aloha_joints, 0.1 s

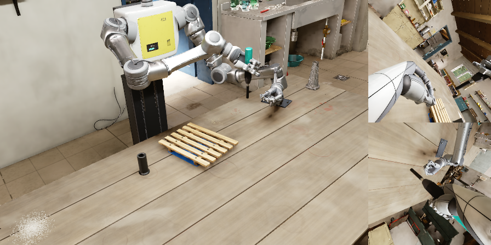R joints 70 30 -63 103 31 -56 -53, 747 83 352, 96 6 -26, -19 85 -50, 0, tips 25 83 120, 25 78 91, 6 49 78, -12 46 76. L joints 25 12 23 79 86 -80 21, 679 213 157, -14 -99 -1, -99 14 9, 0, tips 19 -45 122, 21 -56 123, 7 -49 68, -11 -46 60. Torso joints 747. Base. Camera 1603 -912 876, -71 50 -50, 61 79 -7
[0.444, 0.213, 0.397, 1.380, 1.505, -1.403, 0.371, 0.00, 0.019, -0.045, 0.122, 0.021, -0.056, 0.123, 0.007, -0.049, 0.068, -0.011, -0.046, 0.060, 1.214, 0.516, -1.101, 1.797, 0.545, -0.975, -0.918, 0.00, 0.025, 0.083, 0.120, 0.025, 0.078, 0.091, 0.006, 0.049, 0.078, -0.012, 0.046, 0.076, 0.747, 0.000, 0.000, 0.000]

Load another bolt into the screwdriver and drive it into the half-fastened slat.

[0.459, 0.205, 0.361, 1.298, 1.654, -1.356, 0.339, 0.00, 0.023, -0.052, 0.119, 0.021, -0.048, 0.118, 0.007, -0.049, 0.067, -0.011, -0.046, 0.060, 1.249, 0.461, -1.106, 1.745, 0.554, -0.989, -0.907, 0.00, 0.028, 0.096, 0.109, 0.025, 0.075, 0.088, 0.006, 0.049, 0.074, -0.012, 0.047, 0.073, 0.746, 0.000, 0.000, 0.000]
